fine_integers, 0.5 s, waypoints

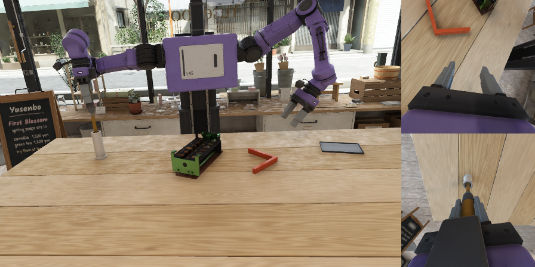R 303 -477 251, 0 2 -100, 100 5 0, 29. L 408 299 120, -9 -58 -81, -97 -15 21, 60. Base. Camera 1412 -186 475, -93 12 -35, 14 99 -6
30268,-47678,25084,-21511,-22706,-153,2942,40774,29900,11951,20008,-16130,4154,5970,0,0,0

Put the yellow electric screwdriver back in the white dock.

30223,-47638,19210,-21508,-22710,-153,0,40778,29924,11936,19990,-16138,4127,5970,6,-1,-2
